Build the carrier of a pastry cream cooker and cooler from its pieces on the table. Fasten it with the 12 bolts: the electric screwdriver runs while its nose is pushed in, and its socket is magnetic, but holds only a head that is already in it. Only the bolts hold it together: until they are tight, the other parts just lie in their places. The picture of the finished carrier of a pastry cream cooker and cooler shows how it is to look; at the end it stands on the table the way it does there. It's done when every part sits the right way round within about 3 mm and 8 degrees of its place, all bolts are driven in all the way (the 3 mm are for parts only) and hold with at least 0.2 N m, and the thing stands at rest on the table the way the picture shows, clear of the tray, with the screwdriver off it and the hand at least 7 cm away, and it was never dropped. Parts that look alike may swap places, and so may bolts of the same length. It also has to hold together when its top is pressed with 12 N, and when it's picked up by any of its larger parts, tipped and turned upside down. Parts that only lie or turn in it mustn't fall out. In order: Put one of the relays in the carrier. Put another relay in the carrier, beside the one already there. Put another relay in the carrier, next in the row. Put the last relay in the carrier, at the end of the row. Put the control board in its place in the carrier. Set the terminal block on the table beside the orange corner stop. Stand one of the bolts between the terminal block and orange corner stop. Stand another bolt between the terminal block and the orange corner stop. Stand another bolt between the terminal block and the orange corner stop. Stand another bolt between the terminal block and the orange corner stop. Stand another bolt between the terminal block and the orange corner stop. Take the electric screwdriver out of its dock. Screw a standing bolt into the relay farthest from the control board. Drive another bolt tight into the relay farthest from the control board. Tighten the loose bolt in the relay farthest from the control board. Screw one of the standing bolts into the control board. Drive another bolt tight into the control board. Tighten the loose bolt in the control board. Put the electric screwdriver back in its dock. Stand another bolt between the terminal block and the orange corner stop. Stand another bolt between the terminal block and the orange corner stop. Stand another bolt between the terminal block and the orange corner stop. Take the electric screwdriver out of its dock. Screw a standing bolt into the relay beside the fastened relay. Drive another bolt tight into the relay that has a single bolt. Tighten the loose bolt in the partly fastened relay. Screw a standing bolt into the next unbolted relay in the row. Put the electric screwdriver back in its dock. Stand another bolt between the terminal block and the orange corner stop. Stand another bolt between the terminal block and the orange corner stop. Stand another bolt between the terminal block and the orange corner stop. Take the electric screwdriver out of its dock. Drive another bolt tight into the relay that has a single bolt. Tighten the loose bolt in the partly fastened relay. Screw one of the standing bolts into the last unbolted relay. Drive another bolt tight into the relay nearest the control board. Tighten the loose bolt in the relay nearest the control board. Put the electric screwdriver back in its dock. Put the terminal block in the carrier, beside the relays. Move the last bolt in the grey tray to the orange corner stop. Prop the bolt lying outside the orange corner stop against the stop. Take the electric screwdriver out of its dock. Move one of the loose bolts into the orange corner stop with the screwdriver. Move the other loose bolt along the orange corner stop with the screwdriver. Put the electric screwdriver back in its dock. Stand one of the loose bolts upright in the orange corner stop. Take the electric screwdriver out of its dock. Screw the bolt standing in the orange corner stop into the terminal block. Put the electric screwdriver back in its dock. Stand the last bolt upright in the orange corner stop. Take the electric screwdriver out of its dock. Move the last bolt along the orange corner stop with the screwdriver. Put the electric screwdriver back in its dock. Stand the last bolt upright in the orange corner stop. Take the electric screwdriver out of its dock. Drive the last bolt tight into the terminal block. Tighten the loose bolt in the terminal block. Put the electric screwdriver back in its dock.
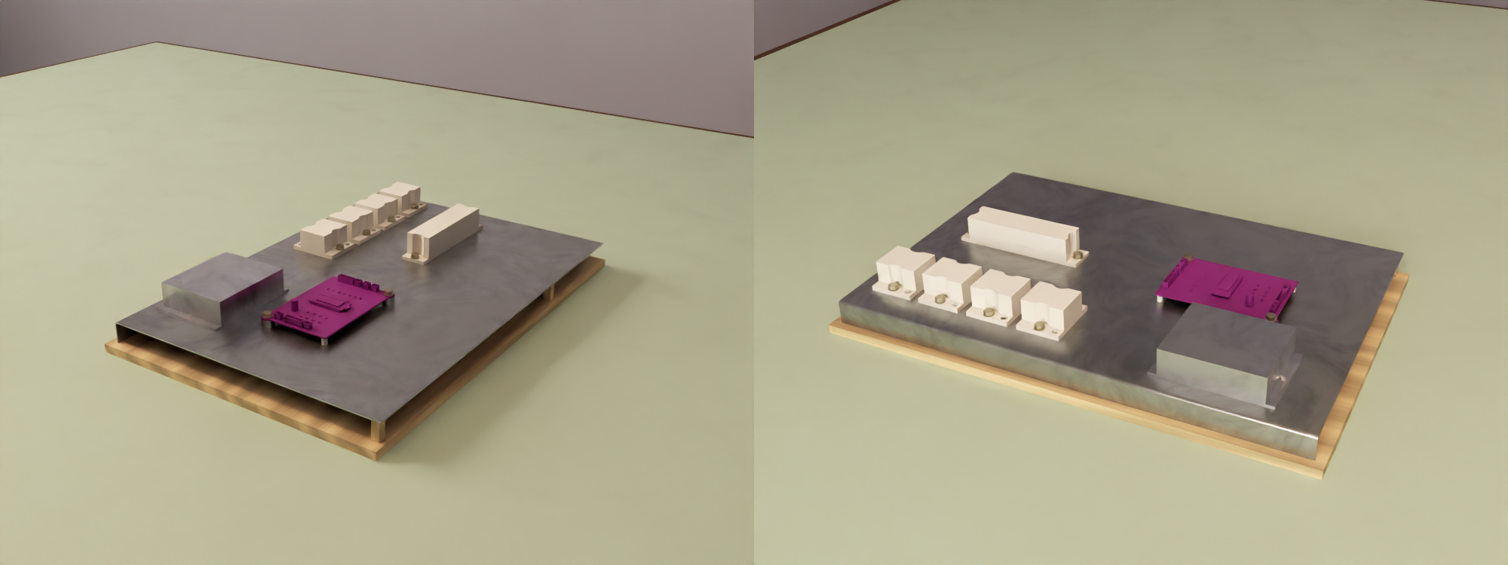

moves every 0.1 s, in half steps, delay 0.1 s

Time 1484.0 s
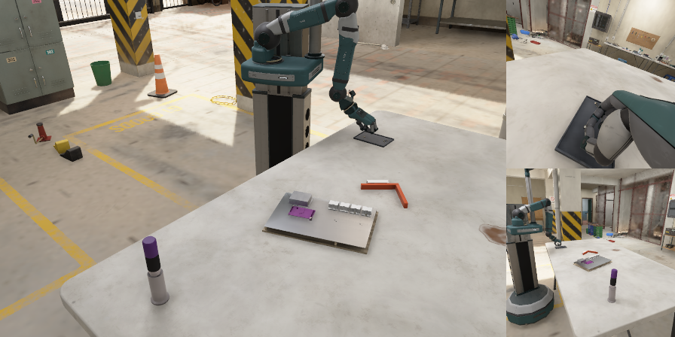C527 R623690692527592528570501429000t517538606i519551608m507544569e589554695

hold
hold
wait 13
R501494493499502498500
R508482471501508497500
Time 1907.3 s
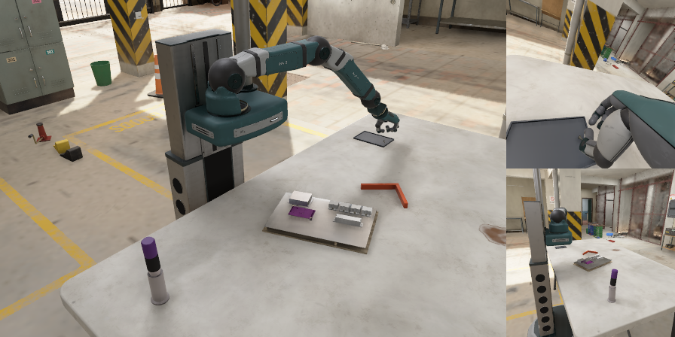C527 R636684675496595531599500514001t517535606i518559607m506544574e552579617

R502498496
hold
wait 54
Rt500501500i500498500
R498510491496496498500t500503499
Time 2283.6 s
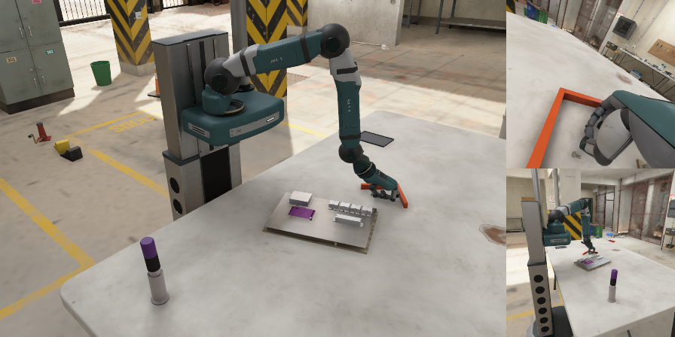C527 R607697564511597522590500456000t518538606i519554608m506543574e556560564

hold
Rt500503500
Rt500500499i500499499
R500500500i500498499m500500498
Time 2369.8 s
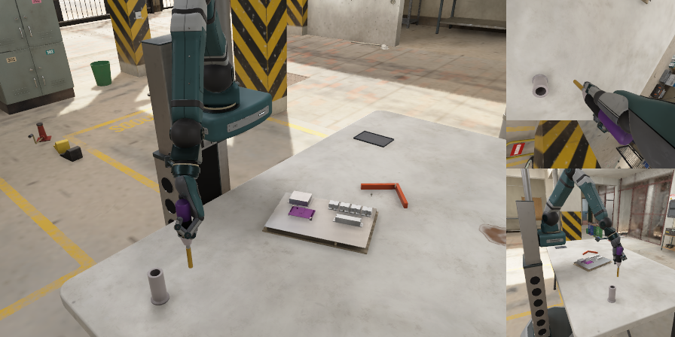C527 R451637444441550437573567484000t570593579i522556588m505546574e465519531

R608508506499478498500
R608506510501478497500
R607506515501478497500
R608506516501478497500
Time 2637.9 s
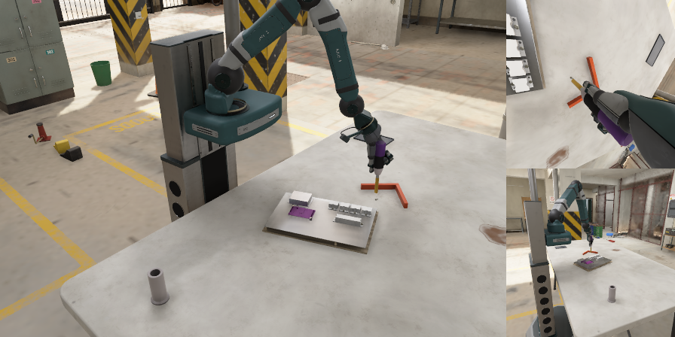C527 R606655550557551435526564572000t572592579i522553586m505544573e538527567

R469486418500520500500
R462484410501522502500
R456484405501522502500
R454482406500522500500
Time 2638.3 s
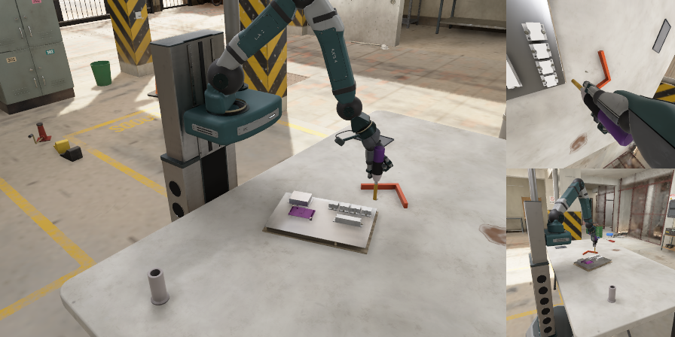C527 R599653532546551427536564568000t572592579i522553586m505544573e533524559

R455484408500522500500
R451484411501524502500
R450486411501524502500
R446488413501524502500
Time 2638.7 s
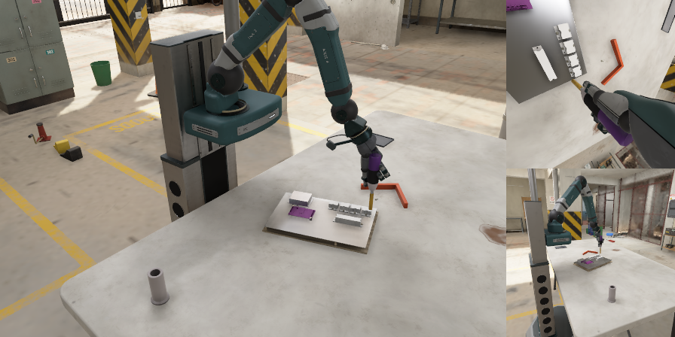C527 R589649512534551421547564561000t572592579i522553586m505544573e527521551

R443488411500524500500
R441484412500524500500
R438482415501524502500
R433482419501524502500
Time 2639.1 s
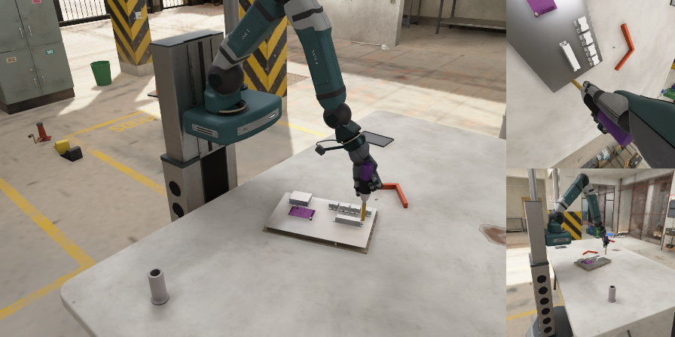C527 R578647496521551417556564553000t572592579i522553586m505544573e522520546

R432484421500522500500
R431484424500522500500
R429484425500524500500
R427486425501524502500
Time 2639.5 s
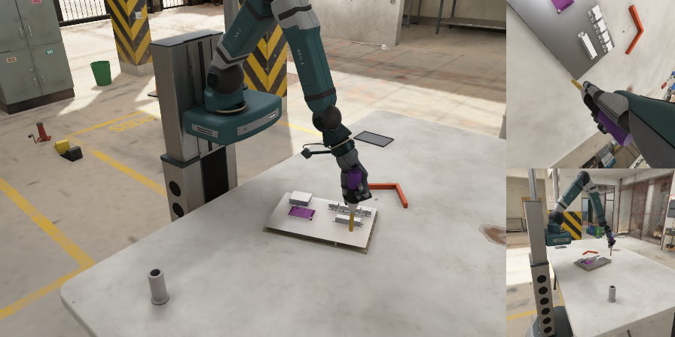C527 R563644479507551414564564543000t572592578i522553586m505544573e515519540

R425488428501524502500
R422488431500524500500
R419488434500522500500
R416486437501522502500
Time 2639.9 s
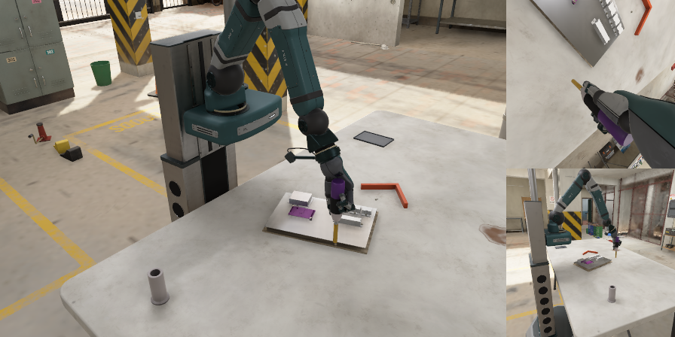C527 R545641462490551414571564530000t572592578i522553586m505544573e505518534

R415484440501522502500
R413482440500524500500
R412484443500524500500
R410486445501522502500
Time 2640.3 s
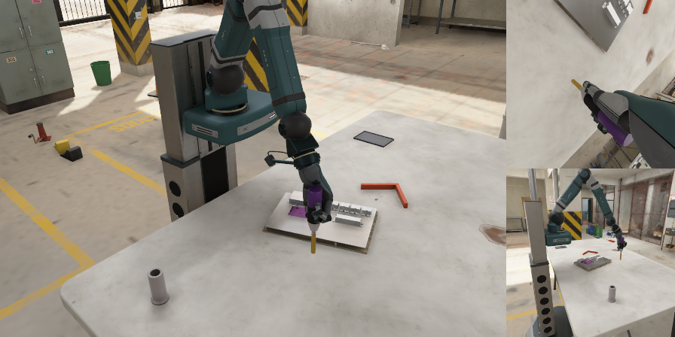C527 R526638450476551417575564518000t572592578i522553586m505544573e498517530

R407486449501522502500
R405486456500522500500
R404486458500522500500
R403488461501522502500
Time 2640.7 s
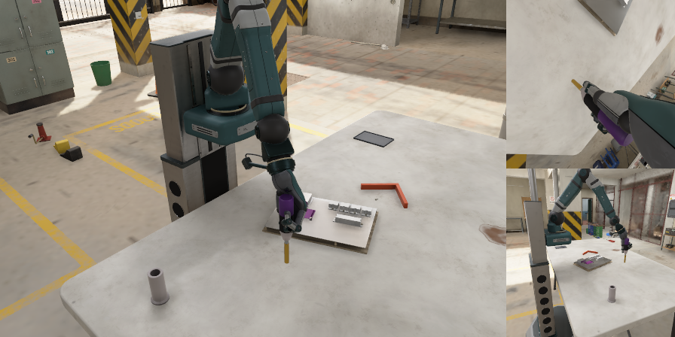C527 R506636440463551422576564506000t572592578i522553586m505544573e490518527

R401488461501522502500
R400488466500522500500
R401486468500522500500
R405486475503520501500
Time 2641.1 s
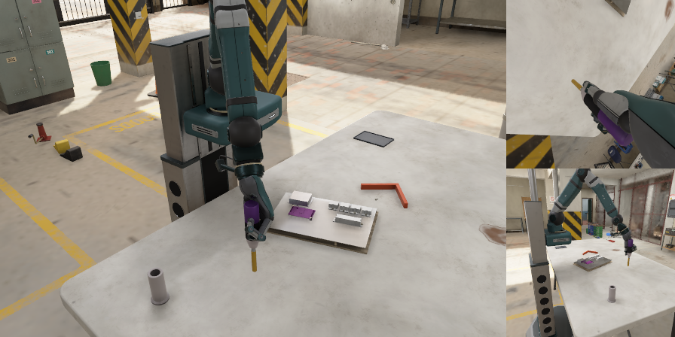C527 R485633432451551429576564494000t572592578i522553586m505544573e482519524

R411484479503518501500
R427486484500514500500
R448490490500510500500
R468494494500506500500
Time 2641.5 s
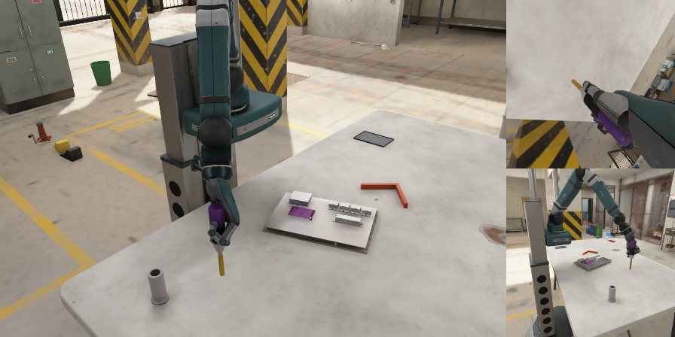C527 R469631428444551435575565486000t572592578i522553586m505544573e477519524

hold
hold
hold
hold
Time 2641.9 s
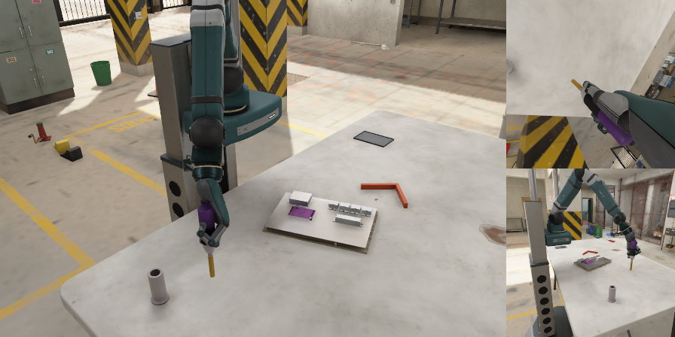C527 R464630427442551436574565484000t572592578i522553586m505544573e476519523

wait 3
B496500497
R492498501502502499500 B485500489
R473496503501506497500 B470501477
R455496505499508498500 B457501467
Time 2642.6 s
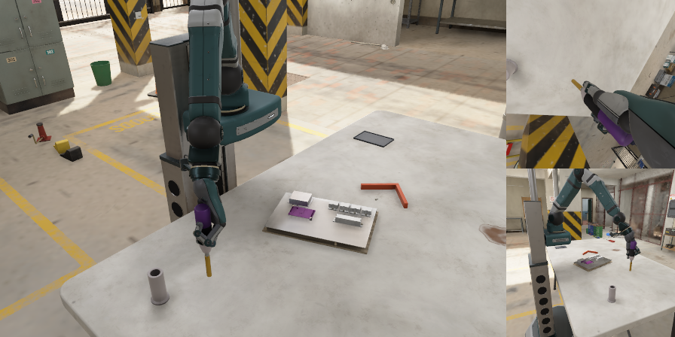C527 R460630428441551438574565483000t572592578i522553586m505544573e473519525

R455496504499508498500 B452502464
R474498504 B457501467
R500498500 B468501476
R529500495502496499500 B484500488
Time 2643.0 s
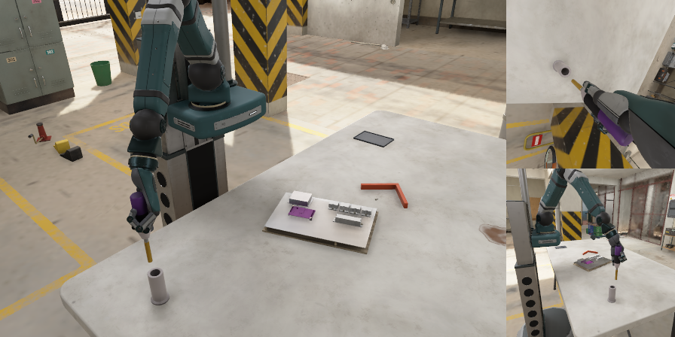C527 R421630444432551447571564471000t572592578i522553586m505544573e450520538

R545500492502492499500
R547500490500492500500
R533498495500494500500
R516498501
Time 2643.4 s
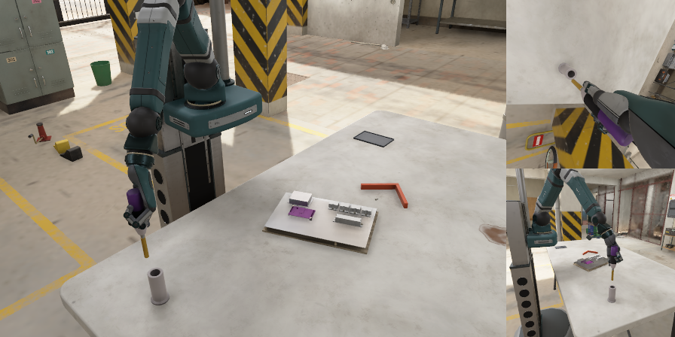C527 R422630446433551446571565473000t572592578i522553586m505544573e448519540

hold
hold
hold
hold
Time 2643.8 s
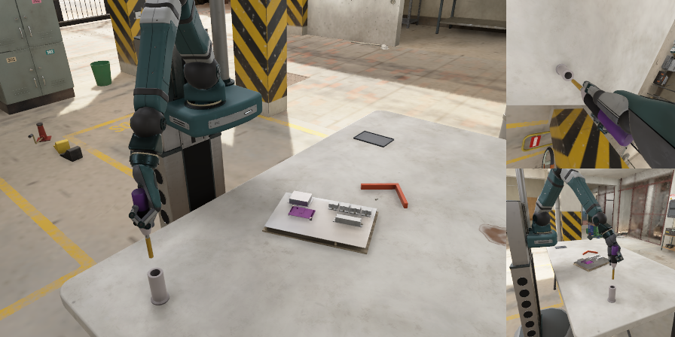C527 R424630446434551445572565474000t572592578i522553586m505544573e449519540

hold
R500498500
hold
hold
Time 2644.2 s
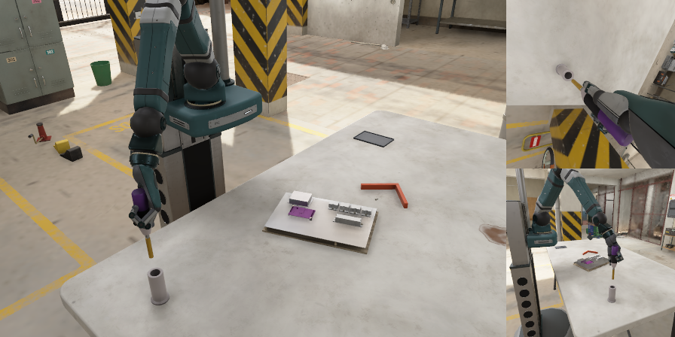C527 R424630446434551445572565474000t572592578i522553586m505544573e449519540

E499499
E487497
E463491
E432484
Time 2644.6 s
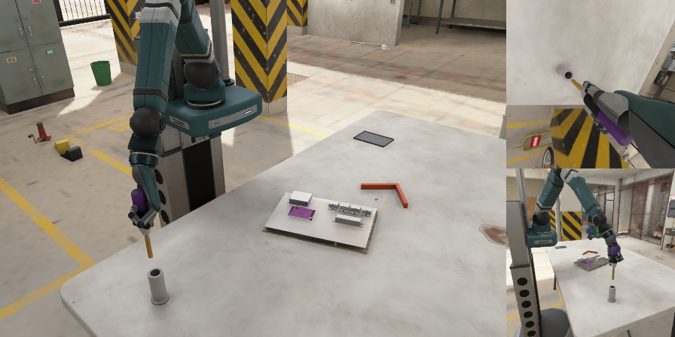C527 R424630446434551445572565474000t572592578i522553586m505544573e449519540

E400477
E373471
E355467
E346465
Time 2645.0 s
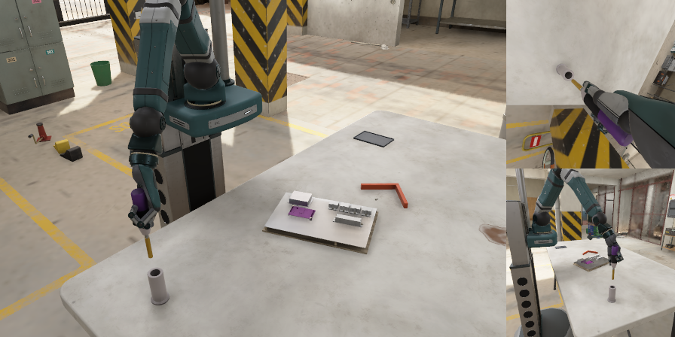C527 R424630446434551445572565474000t572592578i522553586m505544573e449519540

E347465
E359468
E380473
E409480
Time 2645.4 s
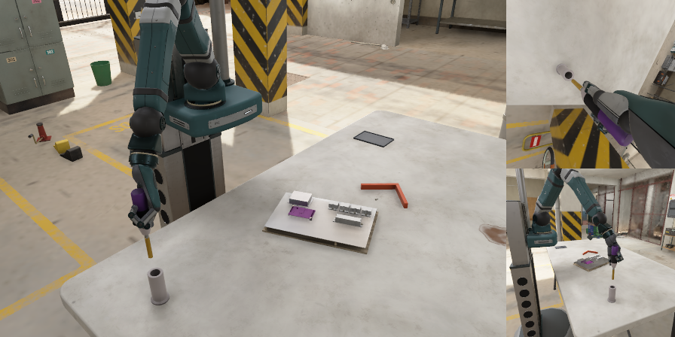C527 R424630446434551445572565474000t572592578i522553586m505544573e449519540

E443487
hold
hold
hold
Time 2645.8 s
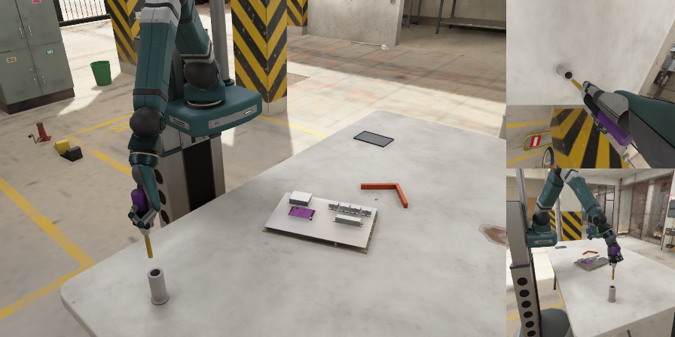C527 R424630446434551445572565474000t572592578i522553586m505544573e449519540

hold
hold
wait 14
R504508501
R506528500
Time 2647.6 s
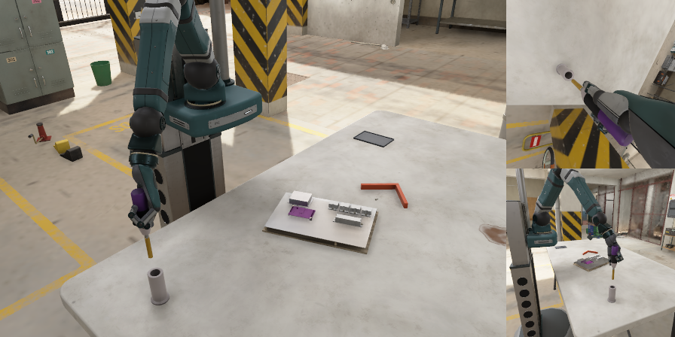C527 R424631446434551445572565474000t572592578i522553586m505544573e449519540

R506540500
R506536500
R504524501
hold
